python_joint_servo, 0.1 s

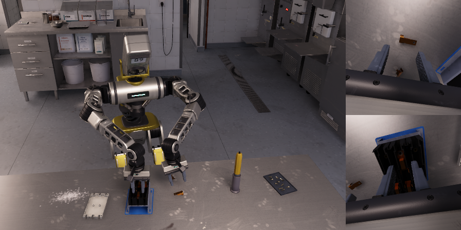R joints 102 10 -126 57 -60 70 54, 569 -102 858, 0 0 -100, -27 -96 0, 31. L joints 98 7 -119 59 -75 79 47, 550 91 849, 0 18 -98, -2 -98 -18, 52. Torso joints 350. Base. Camera 1674 -261 1864, -84 24 -49, 28 96 0
right.servo_j([1.787, 0.170, -2.198, 1.000, -1.051, 1.224, 0.937])
right.gripper.move(0.031)
left.servo_j([1.716, 0.117, -2.069, 1.024, -1.310, 1.384, 0.818])
left.gripper.move(0.052)
torso.move(0.350)
base.move(0.000, 0.000, 0.000)

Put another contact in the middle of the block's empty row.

pass
